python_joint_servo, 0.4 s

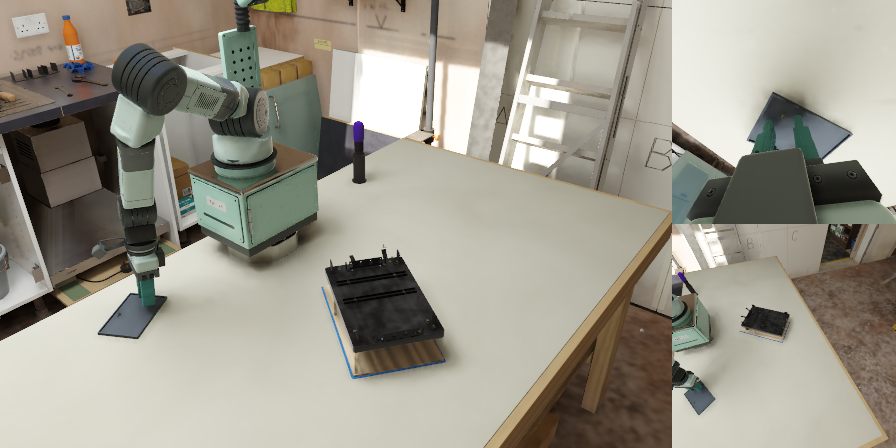R joints 62 57 -29 135 -56 -25 -94, -2 -358 29, -3 -10 -99, 94 -33 0, 28. Camera 1074 -875 838, -59 64 -50, 75 66 -3
arm.servo_j([1.083, 1.002, -0.498, 2.363, -0.975, -0.438, -1.632])
arm.gripper.move(0.028)

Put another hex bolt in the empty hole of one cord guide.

arm.servo_j([1.080, 1.016, -0.499, 2.358, -0.964, -0.446, -1.637])
arm.gripper.move(0.013)
